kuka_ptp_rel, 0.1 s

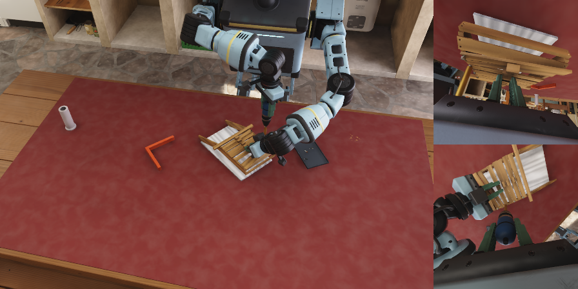R joints 140 -1 -103 76 -65 83 -56, 487 70 258, 0 -1 -100, -77 -64 0, 36. L joints 107 16 -94 57 -49 79 -95, 543 20 103, -44 -56 -70, 78 -62 0, 17. Torso joints 397. Base. Camera 1561 153 1241, -65 -17 -74, -22 97 -3

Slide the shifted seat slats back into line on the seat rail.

R: GRIP(26.4)
L: GRIP(0.0)
